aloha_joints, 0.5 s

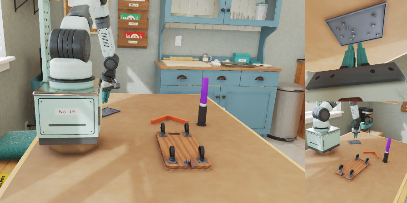R joints -80 51 -11 116 -97 -23 40, 98 418 67, -18 23 -96, -73 -69 -3, 11. Camera 144 -1026 453, 14 95 -26, 99 -14 4
[-1.397, 0.888, -0.196, 2.025, -1.701, -0.404, 0.704, 0.12]

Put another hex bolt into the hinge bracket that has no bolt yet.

[-1.592, 0.888, -0.315, 2.217, -0.756, -0.482, 0.219, 0.12]
